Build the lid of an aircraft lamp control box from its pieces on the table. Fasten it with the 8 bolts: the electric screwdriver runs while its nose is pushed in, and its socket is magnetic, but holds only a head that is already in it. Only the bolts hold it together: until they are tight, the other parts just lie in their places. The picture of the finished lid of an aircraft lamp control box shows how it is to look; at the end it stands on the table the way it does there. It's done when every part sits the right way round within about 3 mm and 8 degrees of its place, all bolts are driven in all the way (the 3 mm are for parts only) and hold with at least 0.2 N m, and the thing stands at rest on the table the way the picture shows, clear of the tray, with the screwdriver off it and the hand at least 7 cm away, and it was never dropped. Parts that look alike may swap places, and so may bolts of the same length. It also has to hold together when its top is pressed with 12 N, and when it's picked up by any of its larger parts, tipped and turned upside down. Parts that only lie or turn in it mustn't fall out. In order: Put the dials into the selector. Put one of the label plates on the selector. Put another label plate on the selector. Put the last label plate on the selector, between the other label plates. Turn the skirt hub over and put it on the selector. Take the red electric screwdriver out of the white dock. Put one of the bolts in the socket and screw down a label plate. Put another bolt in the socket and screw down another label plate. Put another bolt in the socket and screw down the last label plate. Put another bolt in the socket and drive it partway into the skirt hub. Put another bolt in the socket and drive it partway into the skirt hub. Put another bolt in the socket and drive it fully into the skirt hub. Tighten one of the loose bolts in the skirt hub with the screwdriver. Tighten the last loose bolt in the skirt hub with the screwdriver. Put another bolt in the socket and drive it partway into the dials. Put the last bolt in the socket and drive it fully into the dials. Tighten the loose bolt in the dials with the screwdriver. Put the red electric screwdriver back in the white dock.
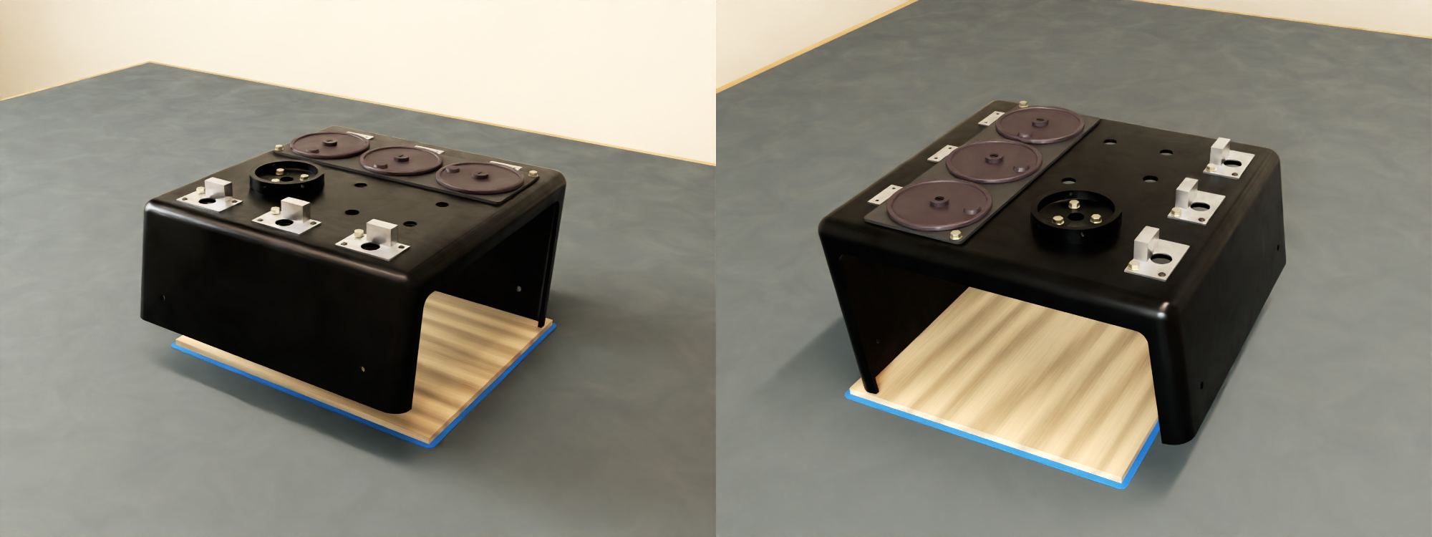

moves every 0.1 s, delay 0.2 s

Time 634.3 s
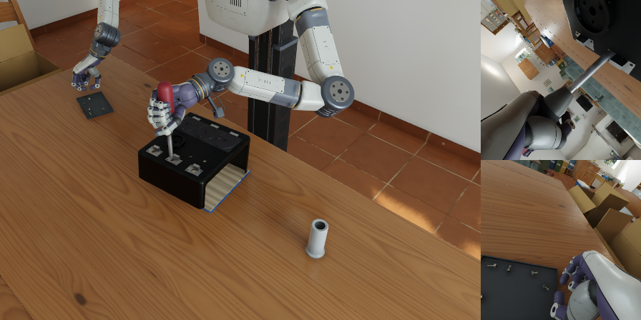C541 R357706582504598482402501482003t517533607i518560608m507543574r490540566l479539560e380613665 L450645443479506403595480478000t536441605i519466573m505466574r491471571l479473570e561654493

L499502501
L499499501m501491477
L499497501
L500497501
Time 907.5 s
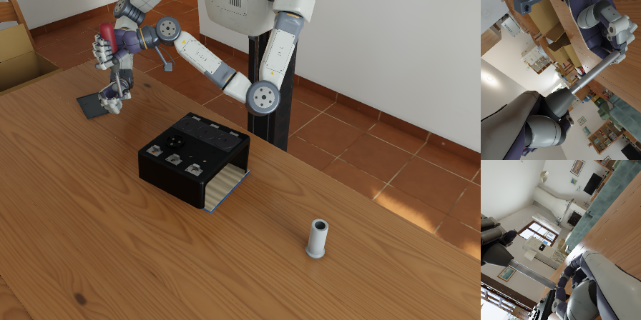C541 R410671515569483429428500430000t518539606i520551607m507545562r490543556l478542551e392654641 L399634504437508422576483437000t537435603i519465573m506467572r492471570l479472567e514662503

L500500500
Lt497491494r498485483
L500499500
L500498501
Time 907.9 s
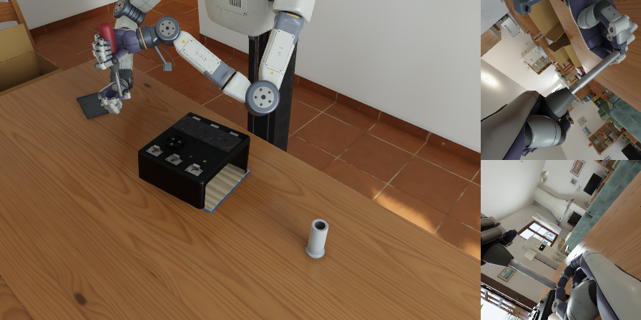C541 R410671515569483429428500430000t518539606i520551607m507545562r490543556l478542551e392654642 L398634505437508422576482437000t537435602i520465573m506467572r491471570l479472567e513662503

L500497501
L500496501
L500494500l498488479
L501493500
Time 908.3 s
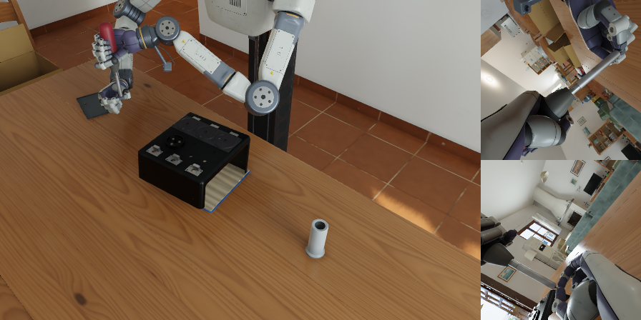C541 R410671515569483429428500430000t518539606i520551607m507545562r490543556l478542551e392654641 L398634505437508422576482437000t537435602i520465573m506467572r491472569l479472567e513662503

Ri500497499 L501493500l499488479
Rt500504498i500496498 L500495501
Rr500501499l500500499
hold
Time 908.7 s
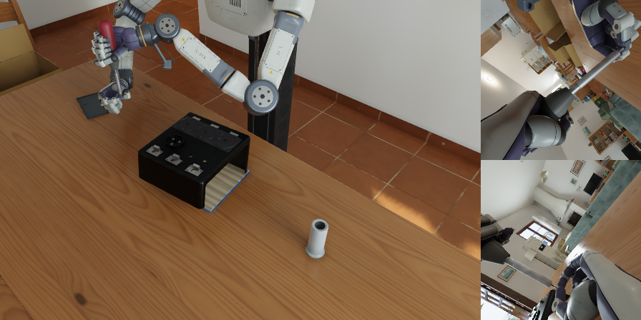C541 R410671515569483429428500430000t518540605i520550607m507545562r490543556l478542551e392654641 L398632505437508422576483437000t537435602i520465573m506467572r491472569l479472567e513661502

Lr498486483
Rt500505498
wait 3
Lm500487486r499485482
hold
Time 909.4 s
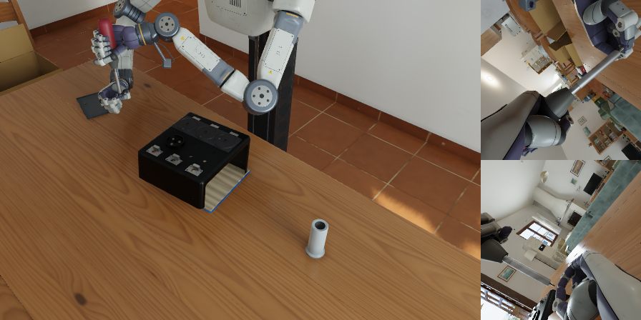C541 R410671515569483429428500430000t518540606i519550607m507545562r490543556l478542550e392654641 L398631505437508422576483437000t537435602i520465573m506467572r492472569l479472567e512661502

hold
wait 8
Lr498486482
hold
hold
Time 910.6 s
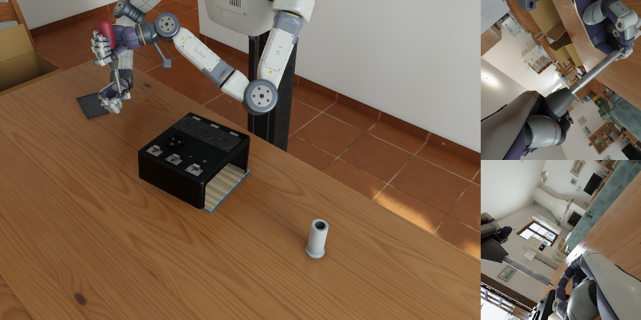C541 R410671515569483429428500430000t518540606i519550607m507545562r490543556l478542550e392654641 L398631505437508422576483437000t537435602i520465573m506467572r491472569l479472567e512661502

Lr498485483
hold
R498501503t500504498i500497498m500500501r500499501l500500501 L502498499501500498500
R494502507500500501500t500500499i500503500m500499505r500498503l501498502 L506496499502500496500
R487504513502500504500t500495501i499508501m500499509r500499505l501497505 L514494496503501493500
R480507520505499508500t500494501i499510501m500499506r500498506l501498508 L523494493505503488500r498484485
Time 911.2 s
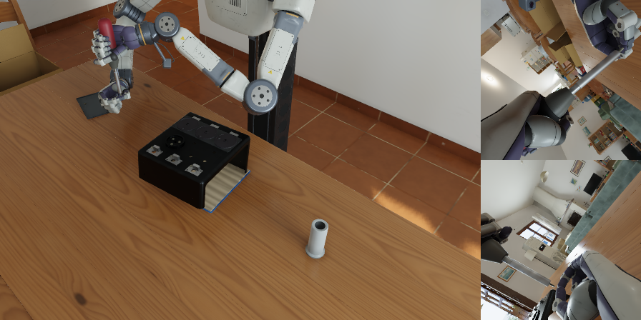C541 R410671515569483429428500430000t518540606i519550607m507545562r490543556l478542551e392654642 L398631505437509422576482437000t537435602i520465573m506467572r491473568l479472567e512660502

R473510526508497513500m500500503r500499504 L533495489507505482500m499487485
R468513530512495518500m500500502 L542497487509506477500
R465516532514494522500r500500502 L547498485510508476500
R464517533516494524500m500500504 L550499484511511479500
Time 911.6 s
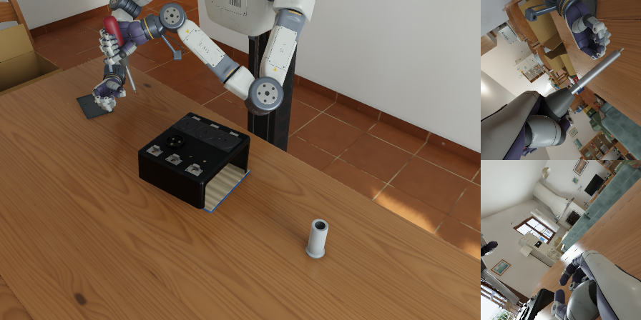C541 R402675522571495430430497429001t518535607i518559608m507544570r490541562l479539558e388647647 L407630502437523426570475433000t537435602i520465573m506467572r491473568l479472567e515654494

R464518532516494525500r500500502 L551500483512515483500r498484485e542482479
R465517532516494525500r500500502 L553500482512518487500
R467517531516494525500 L553501482512520492500
R466517532517494526500 L554502481512522497500r498484486e560497498
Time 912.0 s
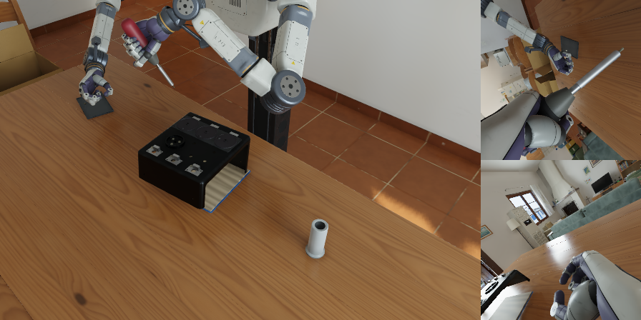C541 R387683536572532439438491422003t518534607i518560608m507544574r490541564l479539559e380630653 L427631497437550440550467420000t537435602i520465573m505467572r491473568l479472567e529644483

R468517531516494525500 L553503481511523502500
R468518531516494525500 L552504480510523508500
R468519531516494525500 L550504481508522513500l498488479
R467519531516494525500 L548505482506521516500m500487485
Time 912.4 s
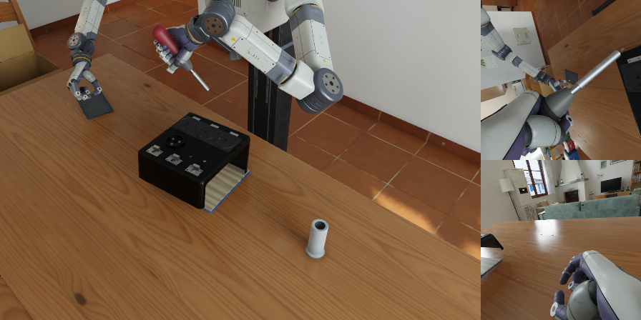C541 R373692550558568456448489415003t518534607i518560608m507544574r490541566l479539559e377617655 L448633491426559470521478405000t537435602i520465573m505467572r491473568l479472567e553643482

R469518529516494524500 L545506484504520519500
R473516526514495521500 L543506485502518521500
R480513520511496517500 L539507486501515522500l499488479
R486510514508497512500 L535508488501513520500r498484487
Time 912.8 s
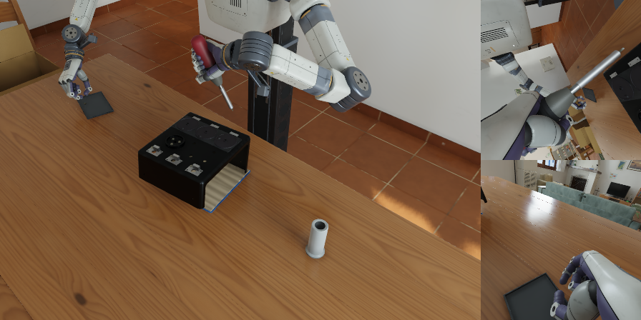C541 R359701563532592477459492409003t518534607i518560608m507544574r490541566l479539559e376608655 L467634485409542499495488401000t537435602i520465573m505467572r491473568l479472566e571647491

R492506508505498507500 L527510491501511516500
L518511493500508511500
L510511496500504506500m501488485
L504510498500502502500
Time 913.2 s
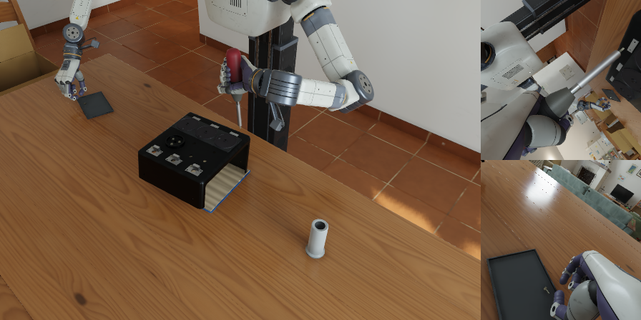C541 R351705570516598490464496407003t518534607i518560608m507544574r490541566l479539559e375603652 L481636481403514518480485403000t537435602i520465573m505467572r491472568l479472566e576654499

L501507500
L500505500
hold
hold
